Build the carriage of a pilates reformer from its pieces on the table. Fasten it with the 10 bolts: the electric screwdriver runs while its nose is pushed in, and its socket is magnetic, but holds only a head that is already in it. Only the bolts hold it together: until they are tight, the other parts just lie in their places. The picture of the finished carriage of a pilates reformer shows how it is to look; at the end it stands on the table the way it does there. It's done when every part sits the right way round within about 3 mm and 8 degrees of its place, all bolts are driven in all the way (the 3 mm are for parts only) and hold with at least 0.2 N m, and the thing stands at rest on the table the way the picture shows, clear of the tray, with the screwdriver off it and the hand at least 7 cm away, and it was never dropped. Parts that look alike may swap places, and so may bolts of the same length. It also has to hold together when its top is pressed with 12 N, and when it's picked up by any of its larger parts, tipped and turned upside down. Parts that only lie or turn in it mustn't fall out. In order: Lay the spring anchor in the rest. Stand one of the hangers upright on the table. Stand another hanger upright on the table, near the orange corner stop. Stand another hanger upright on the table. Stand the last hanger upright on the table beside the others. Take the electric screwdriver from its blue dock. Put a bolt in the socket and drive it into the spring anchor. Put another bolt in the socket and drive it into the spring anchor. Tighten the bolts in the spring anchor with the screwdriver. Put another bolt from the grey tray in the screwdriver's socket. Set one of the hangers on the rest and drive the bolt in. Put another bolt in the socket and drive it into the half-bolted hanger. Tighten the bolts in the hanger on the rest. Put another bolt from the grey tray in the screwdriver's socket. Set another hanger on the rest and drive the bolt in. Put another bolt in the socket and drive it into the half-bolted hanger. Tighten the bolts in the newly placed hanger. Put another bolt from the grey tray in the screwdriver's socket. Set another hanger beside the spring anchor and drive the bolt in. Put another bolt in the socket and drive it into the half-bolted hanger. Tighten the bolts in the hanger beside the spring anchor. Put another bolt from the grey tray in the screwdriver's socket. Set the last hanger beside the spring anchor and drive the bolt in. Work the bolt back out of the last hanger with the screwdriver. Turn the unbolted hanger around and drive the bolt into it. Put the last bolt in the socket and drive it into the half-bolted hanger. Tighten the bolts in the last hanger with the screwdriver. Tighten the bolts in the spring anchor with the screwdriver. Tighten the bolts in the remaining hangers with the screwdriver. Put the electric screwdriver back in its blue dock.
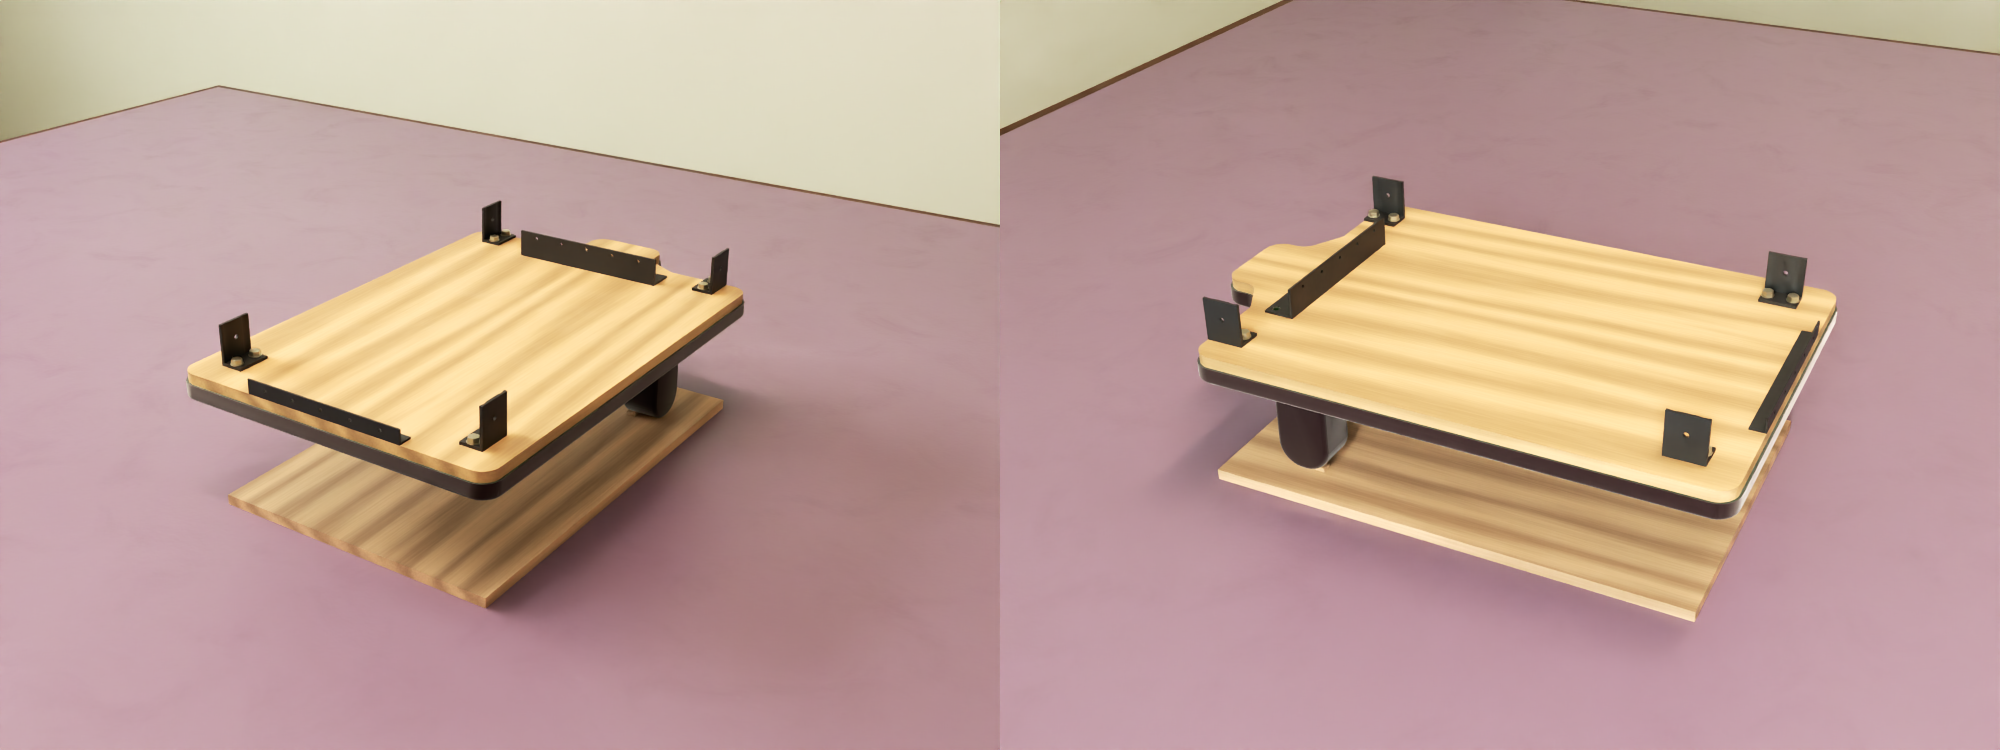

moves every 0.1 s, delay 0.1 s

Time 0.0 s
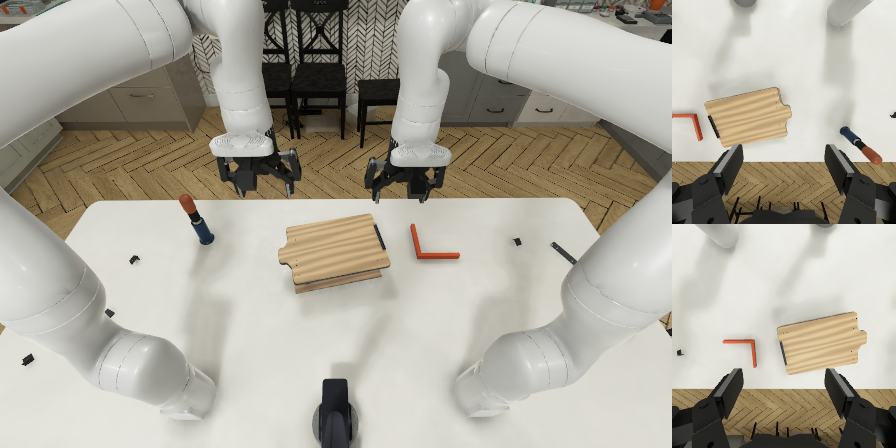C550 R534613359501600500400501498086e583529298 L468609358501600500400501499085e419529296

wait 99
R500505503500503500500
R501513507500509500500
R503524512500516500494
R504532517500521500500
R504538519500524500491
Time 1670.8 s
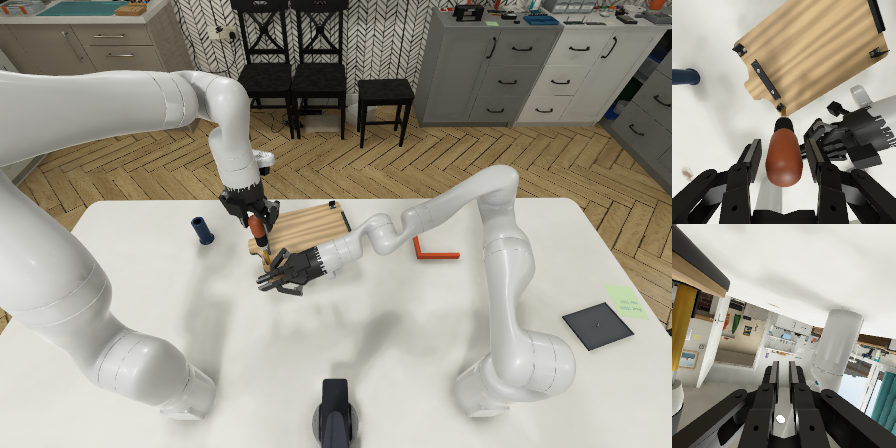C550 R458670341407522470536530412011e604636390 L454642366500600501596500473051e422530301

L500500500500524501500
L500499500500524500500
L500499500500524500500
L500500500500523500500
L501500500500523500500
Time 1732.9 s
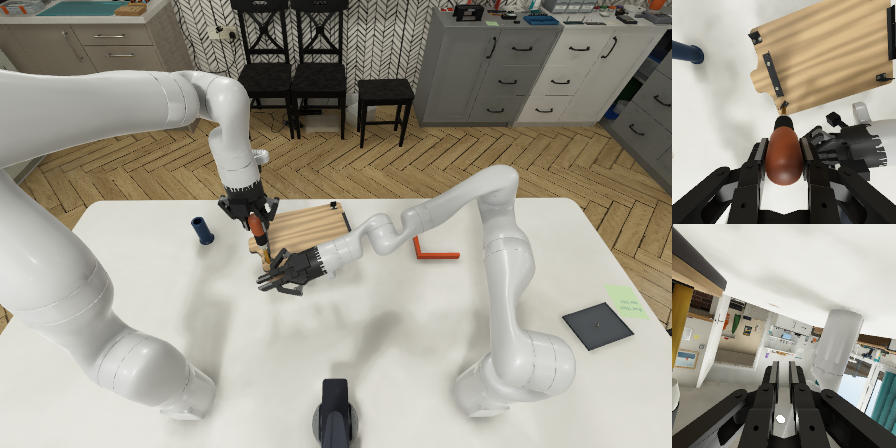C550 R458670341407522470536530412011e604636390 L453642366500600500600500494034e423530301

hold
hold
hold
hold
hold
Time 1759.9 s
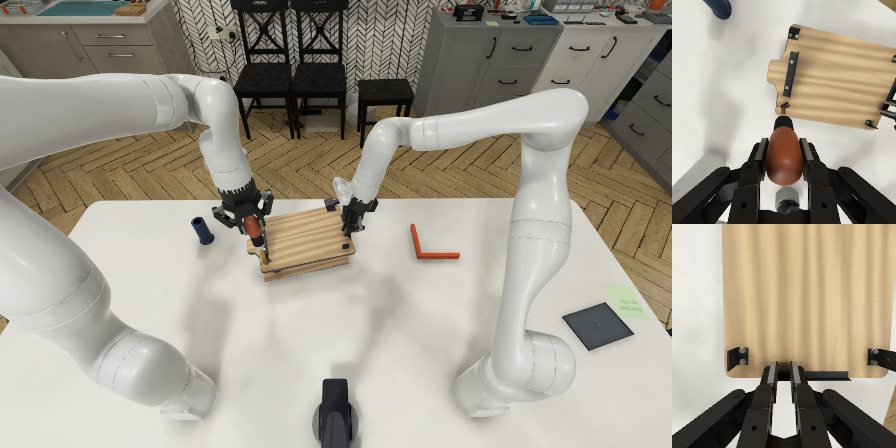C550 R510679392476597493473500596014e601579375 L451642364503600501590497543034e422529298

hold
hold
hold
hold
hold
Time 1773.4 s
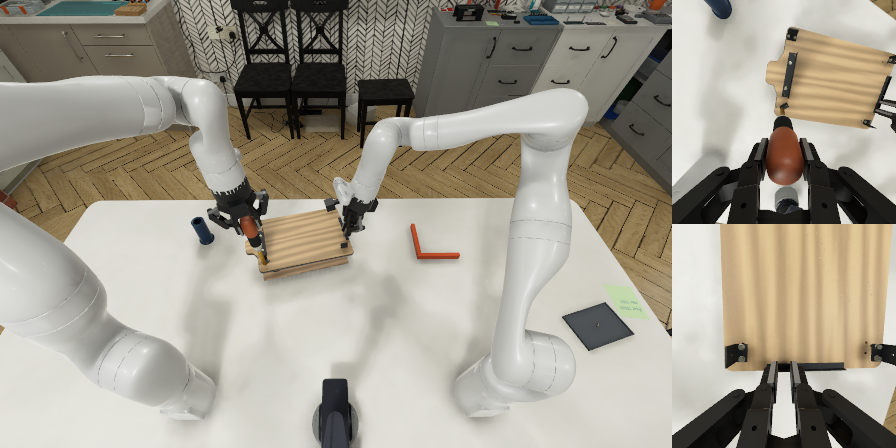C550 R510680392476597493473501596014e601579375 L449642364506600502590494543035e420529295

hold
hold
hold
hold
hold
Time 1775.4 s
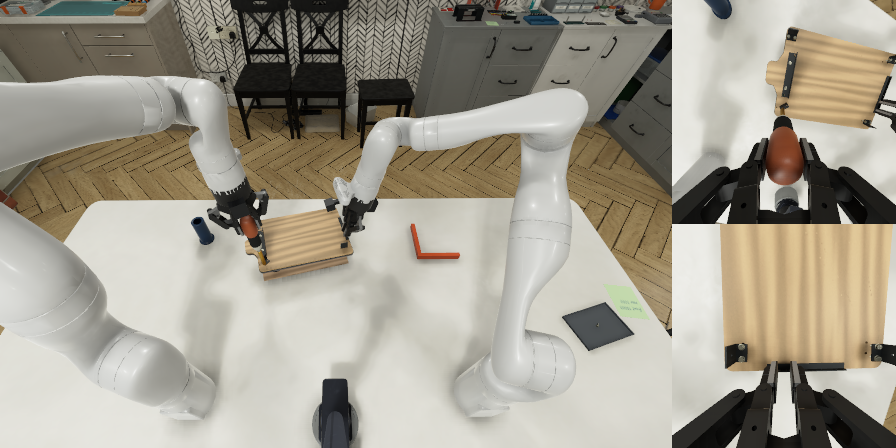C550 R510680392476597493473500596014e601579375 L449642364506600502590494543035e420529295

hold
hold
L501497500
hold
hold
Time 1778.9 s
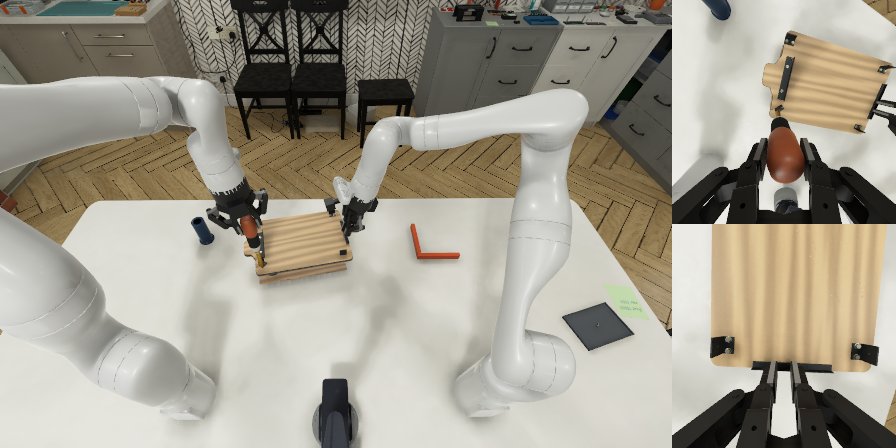C550 R510679392476597492473501596015e601579375 L449641364506600504590493543036e420529294

hold
hold
hold
hold
hold
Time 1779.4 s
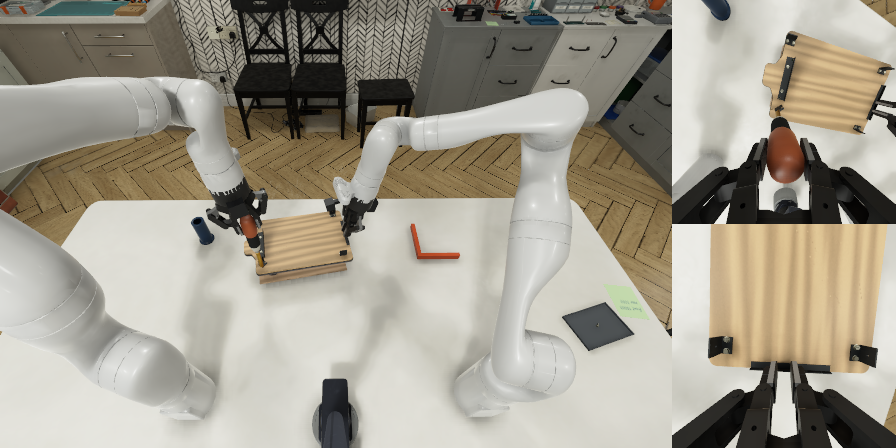C550 R510679392476597492473501596015e601579375 L449641364507600504590492543036e420529293

hold
hold
hold
hold
hold
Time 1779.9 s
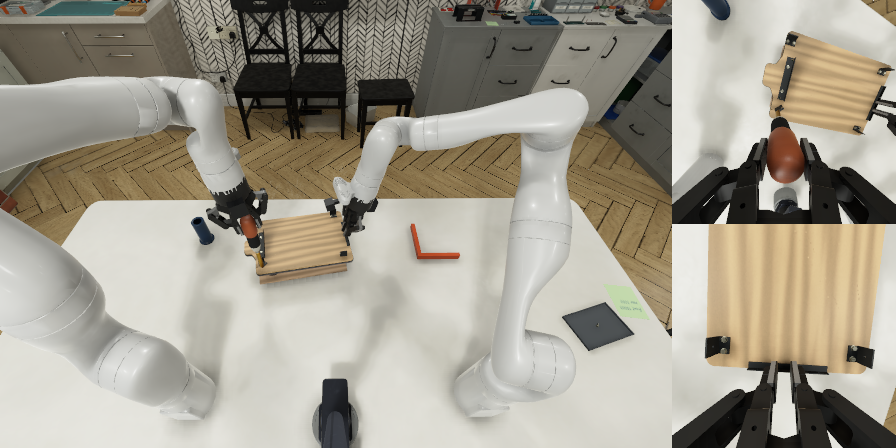C550 R510679392476597493473501596015e601579375 L449641364507600504590492543036e420529293

hold
hold
hold
hold
hold
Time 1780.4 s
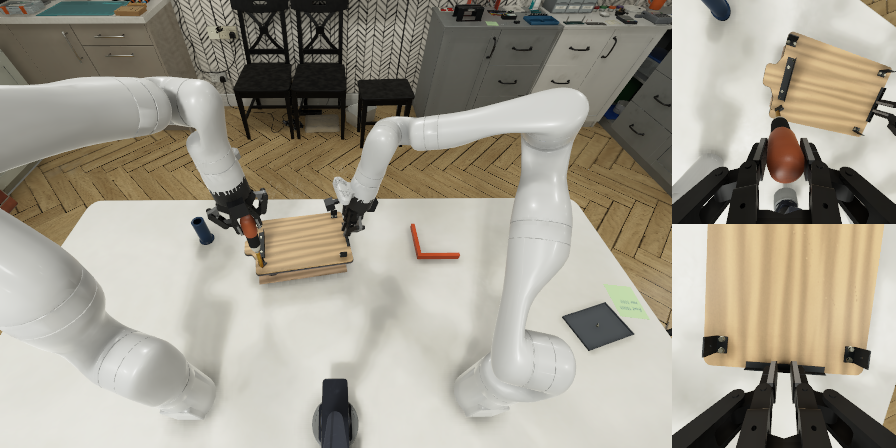C550 R510679392476597493473501596015e601579375 L449641364507600504590492543036e420529293

hold
hold
hold
hold
hold
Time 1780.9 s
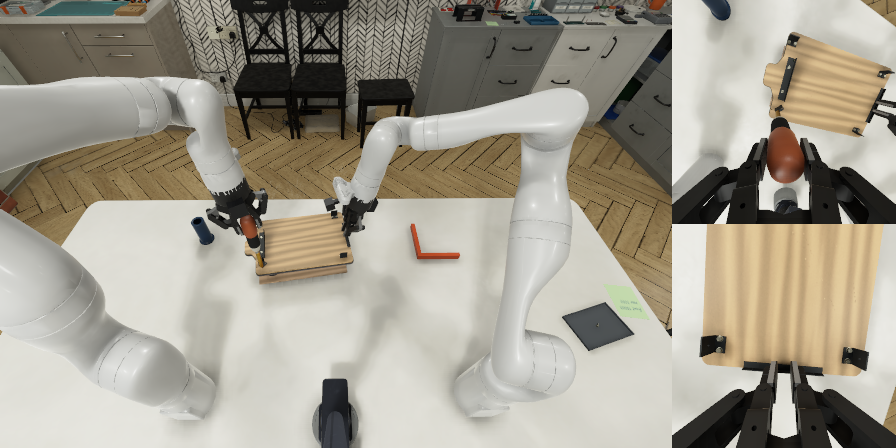C550 R510679392476597493473501596015e601579375 L449641364507600504590492543036e420529293

hold
hold
hold
hold
hold
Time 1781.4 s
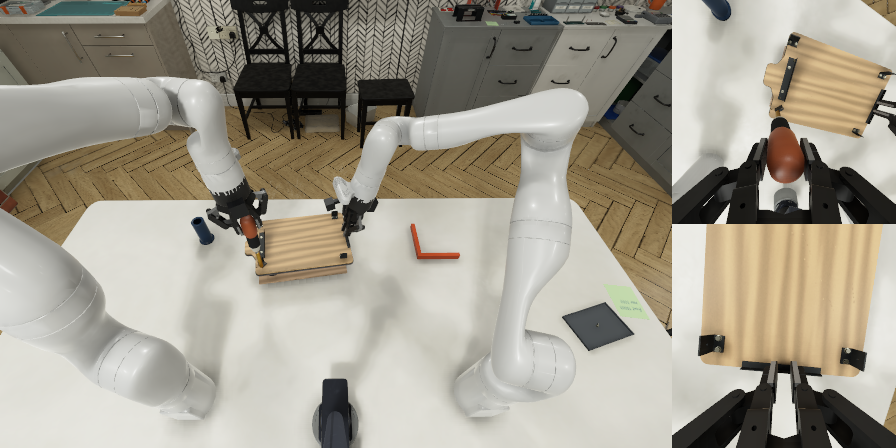C550 R510679392476597492473501596015e601579375 L449641364506600504590493543036e420529293

hold
hold
hold
hold
hold
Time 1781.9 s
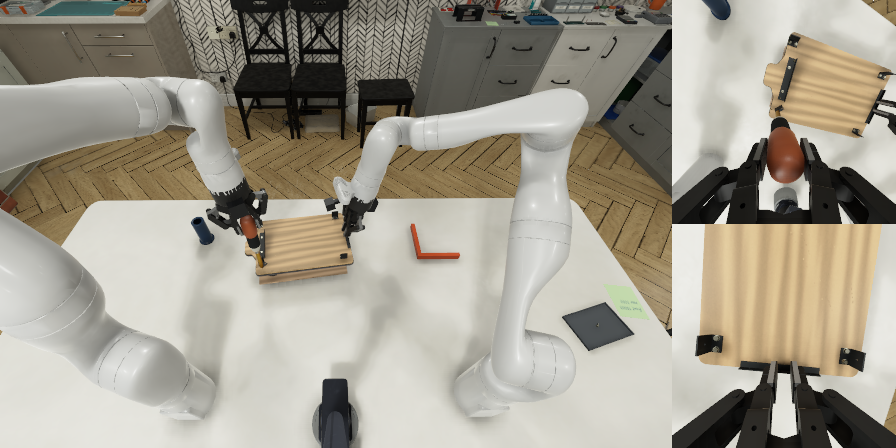C550 R510679392476597492473501596015e601579375 L449641364507600504590492543037e420529293

hold
hold
hold
hold
hold
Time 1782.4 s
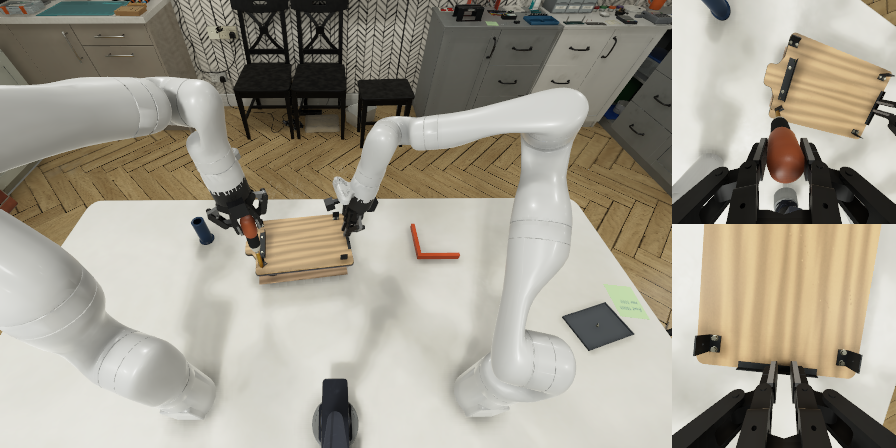C550 R510679392476597493473501596015e601579375 L449641364507600504590492543037e420529293

hold
hold
hold
hold
hold
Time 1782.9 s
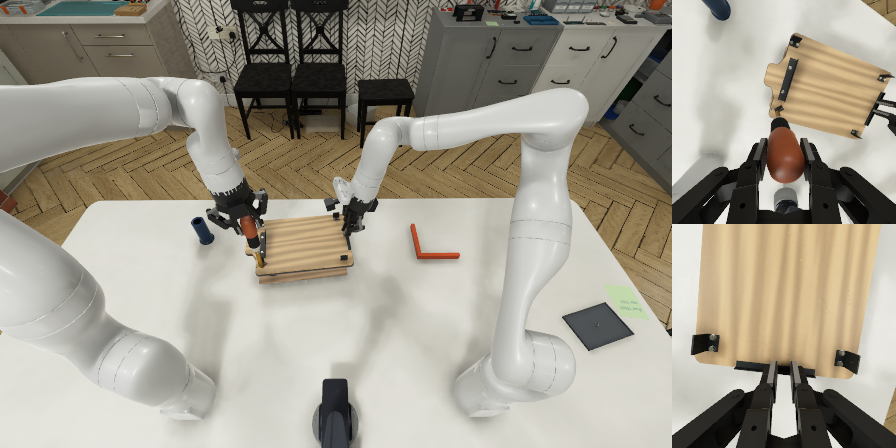C550 R510679392476597493473501596015e601579375 L449641364507600504590492543037e420529293

hold
hold
hold
hold
hold
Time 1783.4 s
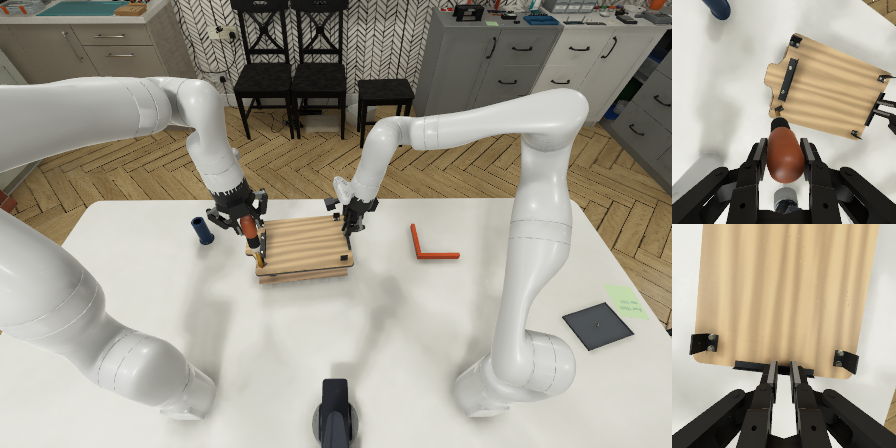C550 R510679392476597492473501596015e601579375 L449641364507600504590492543037e420529293

hold
hold
hold
hold
hold
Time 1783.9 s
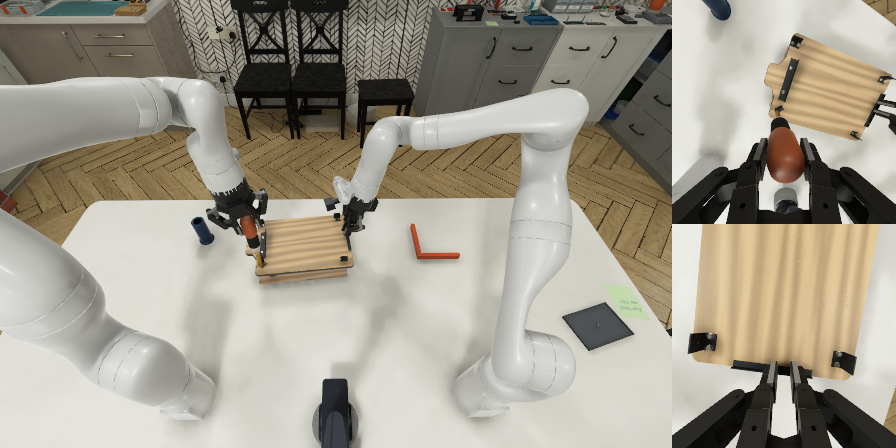C550 R510679392476597492473501596015e601579375 L449641364507600504590492543037e420529293

hold
hold
hold
hold
hold
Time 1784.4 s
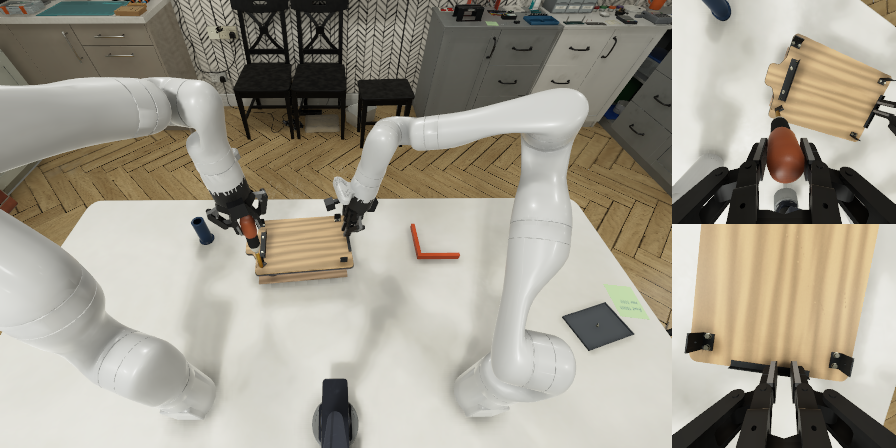C550 R510679392476597493473501596015e601579375 L449641364506600504590492543037e420529293

hold
hold
hold
hold
hold
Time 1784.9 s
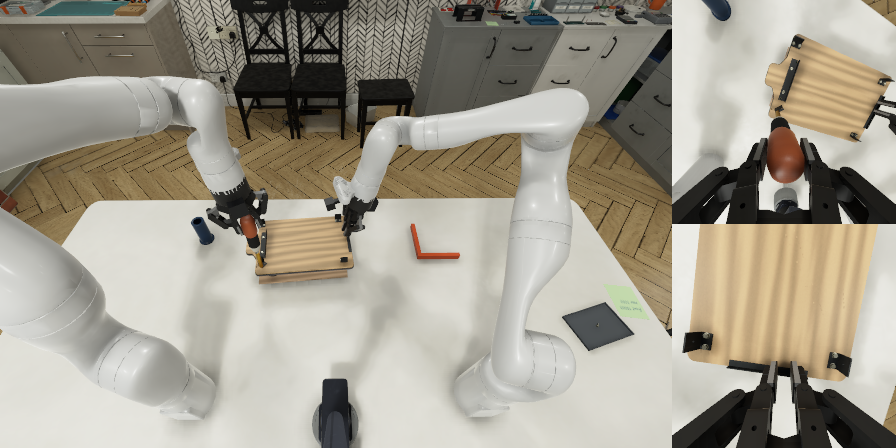C550 R510679392476597492473501596015e601579375 L449641364507600504590493543037e420529294

hold
hold
hold
hold
hold
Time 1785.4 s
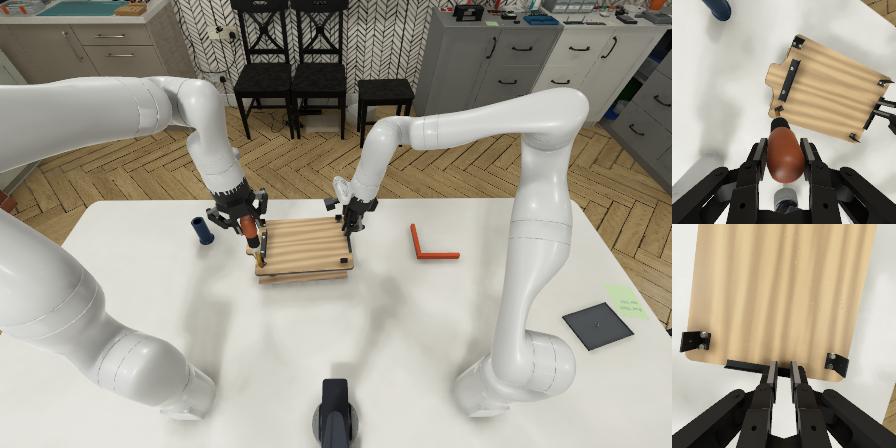C550 R510679392476597493473501596015e601579375 L449641364506600504590493543037e420529293

hold
hold
hold
hold
hold
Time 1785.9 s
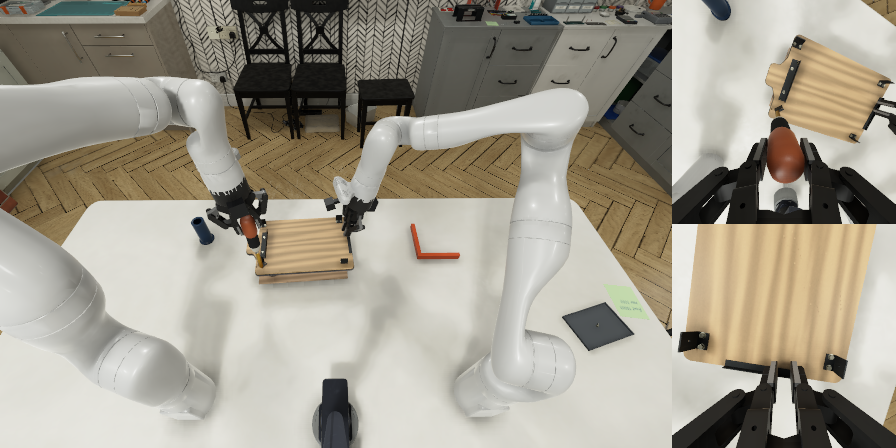C550 R510679392476597492473501596015e601579375 L449641364507600504590493543037e420529293

hold
hold
hold
hold
hold
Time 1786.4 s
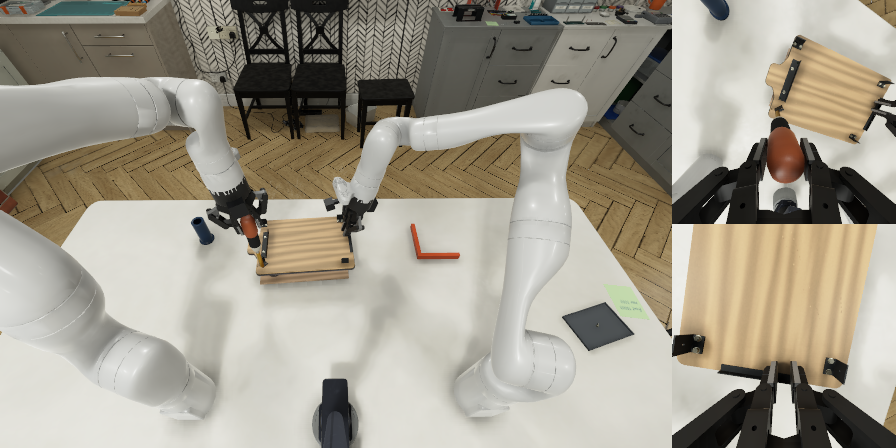C550 R510680392476597493473501596014e601579375 L449641364507600504590492543037e420529293

hold
hold
hold
hold
hold
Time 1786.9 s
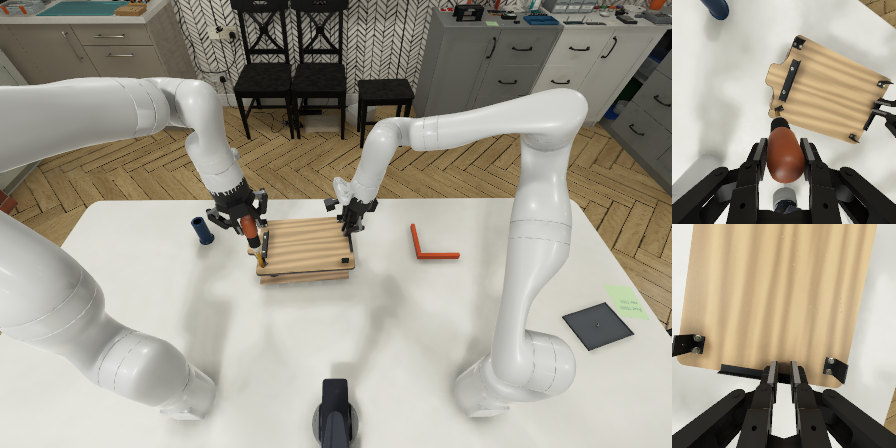C550 R510680392476597493473501596014e601579375 L449641364508600504590491543037e420529293

hold
hold
hold
hold
hold
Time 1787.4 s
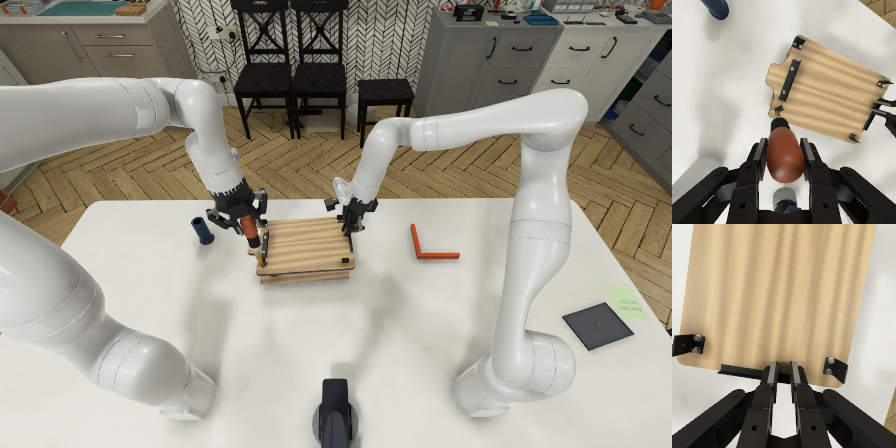C550 R510680392476597493473501596014e601579375 L449641364508600504590491543037e420529293

hold
hold
hold
hold
R500495500e499495497 L500498500500500500500
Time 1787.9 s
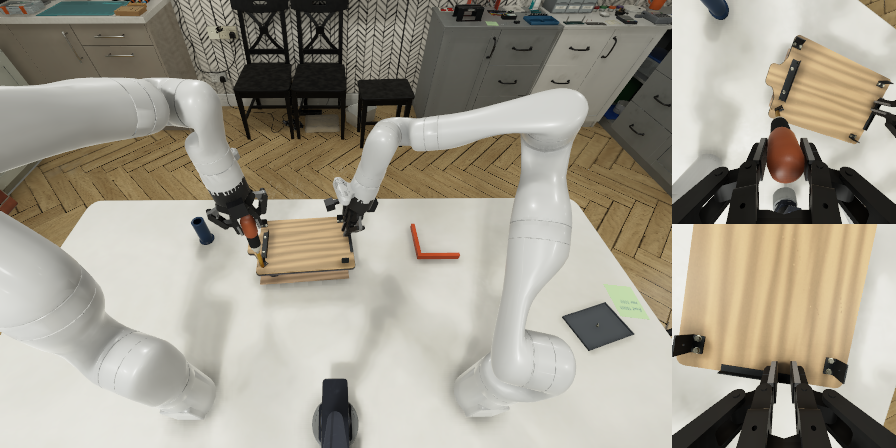C550 R510680392476597493473501596014e601579375 L449641364508600504590491543037e420529293

R500490500 L501499500500500501500
R499486500 L501500499499500502500
R499486500 L500501500498500503500
R499486500 L500502500498500503500
R500486500 L500503499498500503500
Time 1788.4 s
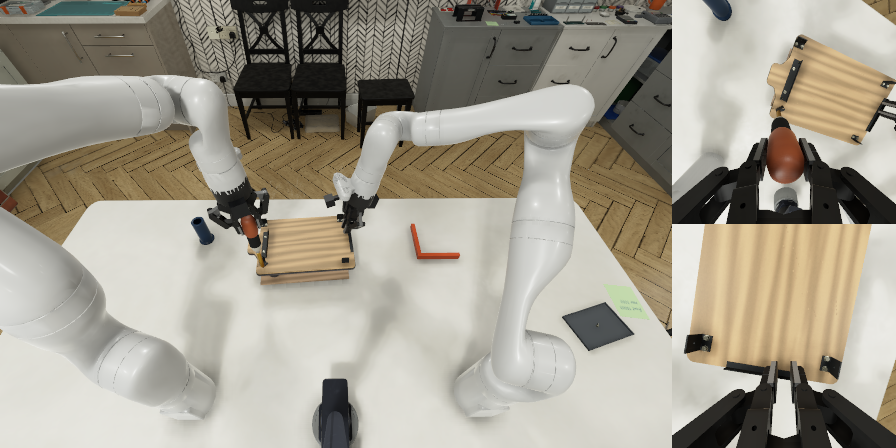C550 R510675392476597493473500596014e601576373 L450641363505600503590494543036e420529294

R500486500 L500503499498500503500
R500488500 L500504500498500502500
R500493500 L500503500
R500497500 L500503500499501501500
hold
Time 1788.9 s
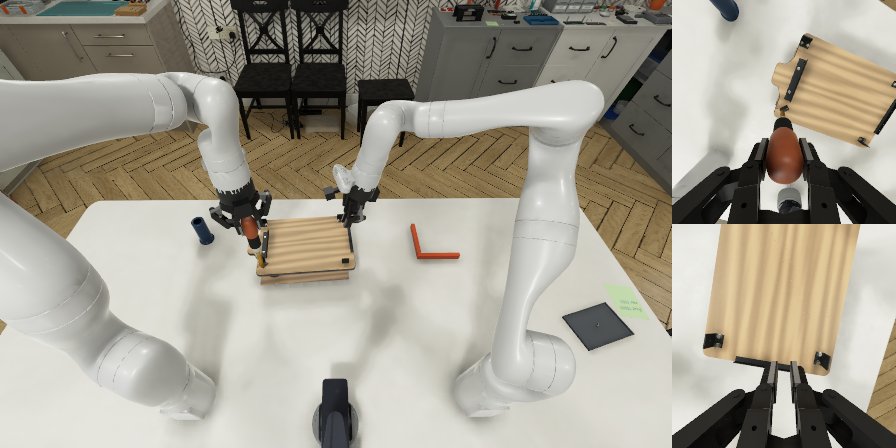C550 R510669392476597493473500596014e601573371 L450641363500600501590500543034e421529296

L500502501499500500500
L500502501
hold
hold
hold
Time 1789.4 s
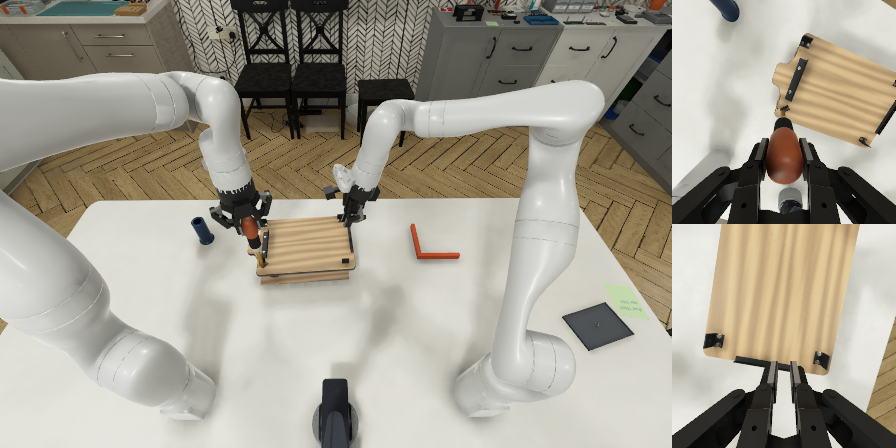C550 R510668392476597493473500596014e601574371 L450641363499600501590500543034e422529297

hold
hold
hold
hold
hold
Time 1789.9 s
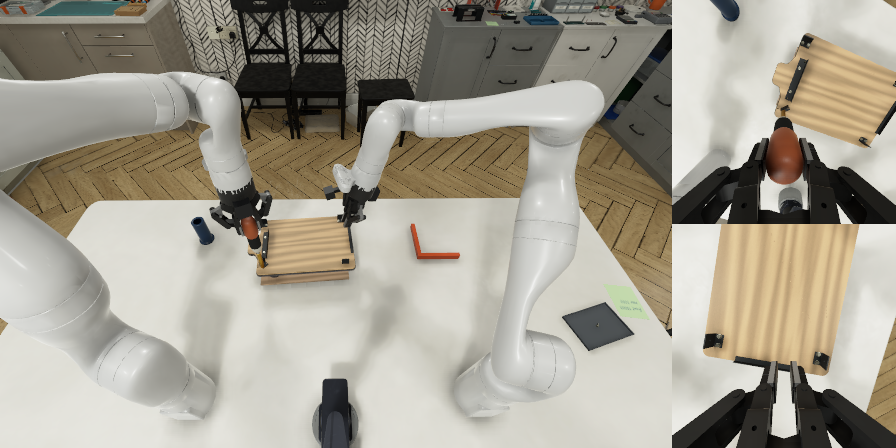C550 R510668392476597493473501596014e601574371 L450641363499600501590500543034e422529297

hold
hold
hold
hold
hold
